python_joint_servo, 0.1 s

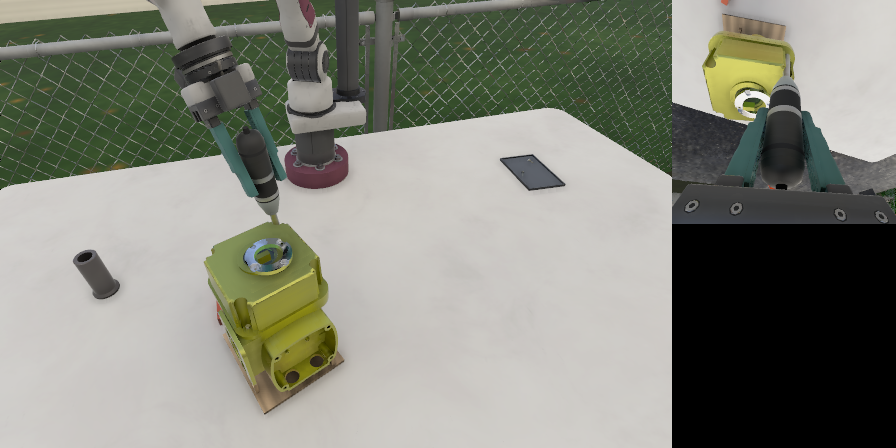R joints 29 21 87 1 78 -86, 433 -135 281, 30 26 -92, -46 88 10, 35. Camera 866 -125 561, -74 15 -65, 22 97 -4
arm.servo_j([0.499, 0.363, 1.515, 0.025, 1.353, -1.493])
arm.gripper.move(0.035)

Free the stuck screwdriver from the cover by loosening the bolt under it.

arm.servo_j([0.475, 0.337, 1.553, 0.010, 1.272, -1.290])
arm.gripper.move(0.025)
